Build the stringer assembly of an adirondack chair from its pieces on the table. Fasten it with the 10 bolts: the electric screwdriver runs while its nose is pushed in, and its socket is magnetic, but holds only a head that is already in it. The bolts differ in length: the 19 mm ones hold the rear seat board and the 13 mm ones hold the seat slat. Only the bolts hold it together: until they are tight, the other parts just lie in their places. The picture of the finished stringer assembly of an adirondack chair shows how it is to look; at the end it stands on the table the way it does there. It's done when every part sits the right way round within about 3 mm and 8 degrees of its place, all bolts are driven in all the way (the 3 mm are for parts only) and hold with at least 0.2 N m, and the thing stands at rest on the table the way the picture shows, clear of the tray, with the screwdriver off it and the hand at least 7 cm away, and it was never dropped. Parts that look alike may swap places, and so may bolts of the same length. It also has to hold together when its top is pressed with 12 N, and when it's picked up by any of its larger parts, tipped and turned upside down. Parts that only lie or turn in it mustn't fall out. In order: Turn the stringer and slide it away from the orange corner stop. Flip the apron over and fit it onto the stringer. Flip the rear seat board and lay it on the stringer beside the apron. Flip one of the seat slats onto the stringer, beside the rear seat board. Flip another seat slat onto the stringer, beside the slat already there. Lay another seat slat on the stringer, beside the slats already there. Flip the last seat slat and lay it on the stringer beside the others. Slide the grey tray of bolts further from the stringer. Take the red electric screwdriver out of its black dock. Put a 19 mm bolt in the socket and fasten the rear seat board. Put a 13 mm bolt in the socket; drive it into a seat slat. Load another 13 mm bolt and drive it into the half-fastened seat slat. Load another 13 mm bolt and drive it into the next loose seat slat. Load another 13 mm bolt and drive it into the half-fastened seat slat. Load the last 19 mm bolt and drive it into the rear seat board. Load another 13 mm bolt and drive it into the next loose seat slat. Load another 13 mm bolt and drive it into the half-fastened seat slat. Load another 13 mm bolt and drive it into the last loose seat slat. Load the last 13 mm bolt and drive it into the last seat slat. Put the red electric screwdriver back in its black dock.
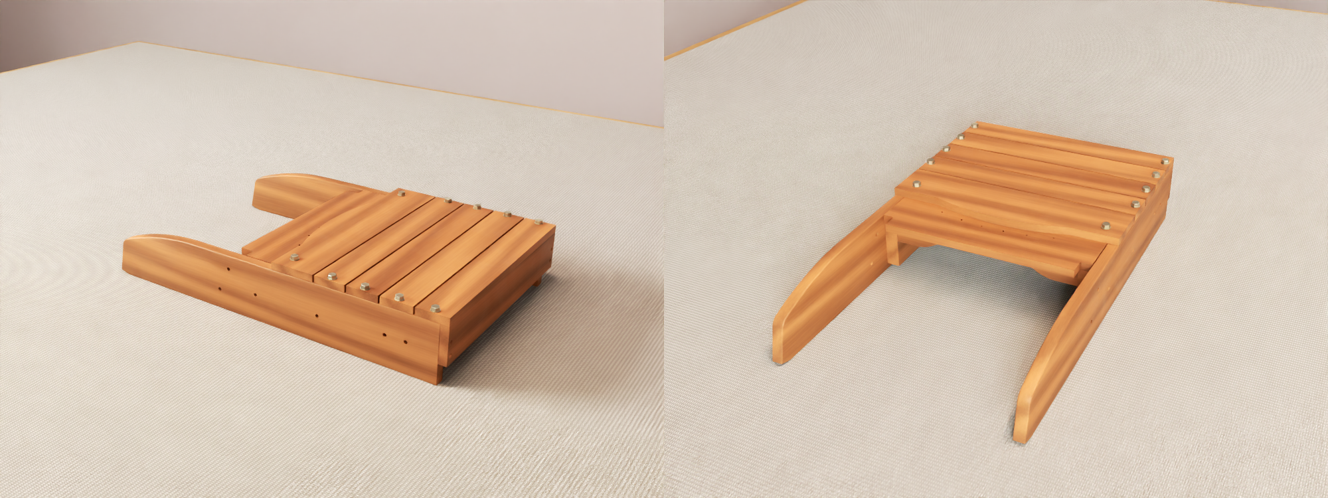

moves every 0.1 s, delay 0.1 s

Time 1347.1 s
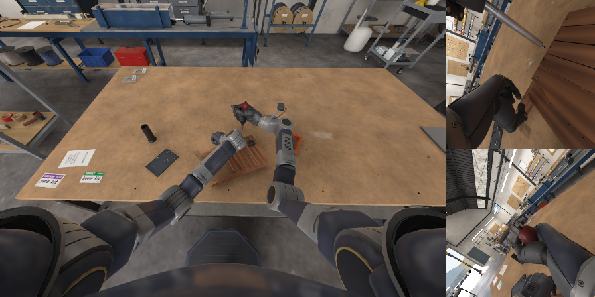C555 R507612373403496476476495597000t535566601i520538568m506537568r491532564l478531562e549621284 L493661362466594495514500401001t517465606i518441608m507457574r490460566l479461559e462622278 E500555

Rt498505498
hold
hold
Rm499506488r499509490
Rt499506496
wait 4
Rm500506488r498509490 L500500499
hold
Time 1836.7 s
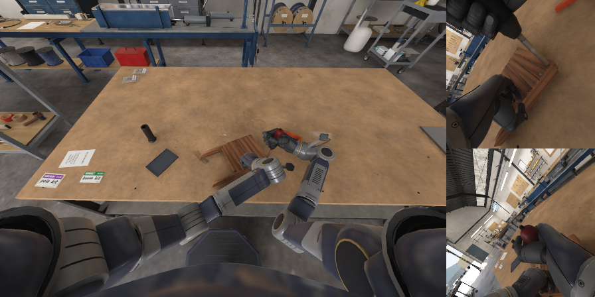C555 R538617340403499476476495597000t535565602i520539566m505538567r491533563l478532560e553631262 L529660331483599498516500401001t518465607i519441608m506456574r490460566l478461560e475624266 E500555

R499503499
R499503499
R500503499
R500503499
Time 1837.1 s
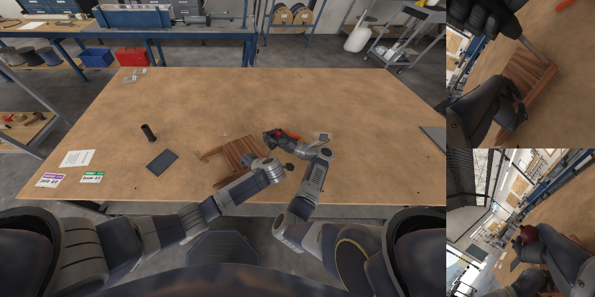C555 R538618340403500476476495597000t535566601i520539566m505538567r491533563l478532560e553631263 L529660331483599498516500401001t518465607i519441608m506456574r490460566l478461560e475624266 E500555

Rt499501500
R500503500m500506491r498508492
hold
hold
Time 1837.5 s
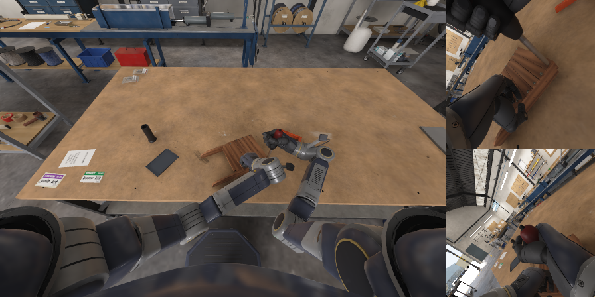C555 R538618340403500476476495597000t535565601i520539566m505538567r491533563l478532560e553631263 L530660331483599498516500401001t518465607i519441608m506456574r490460566l478461560e475624266 E500555

R500503499l499510489
hold
hold
R499503499
